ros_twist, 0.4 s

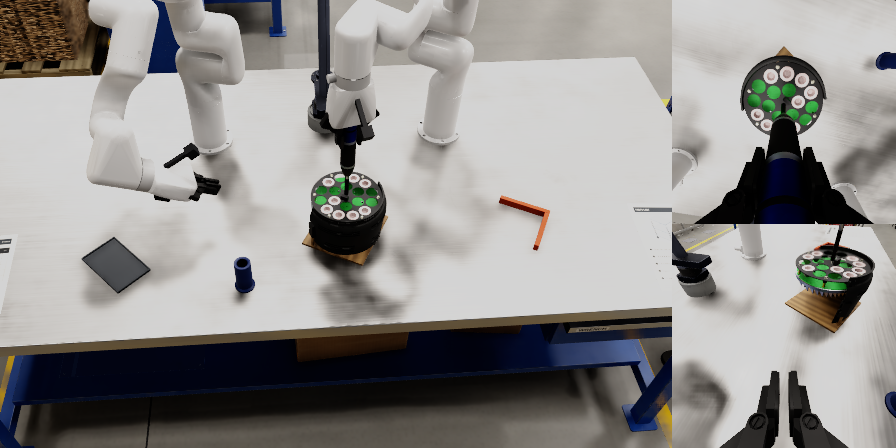R 386 -307 146, -22 83 -51, 97 26 0, 8. L 418 23 319, 0 -1 -100, 26 -97 1, 34. Camera 1558 -116 1337, -65 7 -75, 8 100 2

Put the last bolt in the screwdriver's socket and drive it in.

right_twist: {linear: {x: 0.000, y: 0.000, z: 0.000}, angular: {x: 0.00, y: 0.00, z: 0.00}}
right_gripper: {position: 0.009}
left_twist: {linear: {x: 0.002, y: 0.003, z: -0.005}, angular: {x: 0.00, y: 0.00, z: 0.00}}
left_gripper: {position: 0.000}
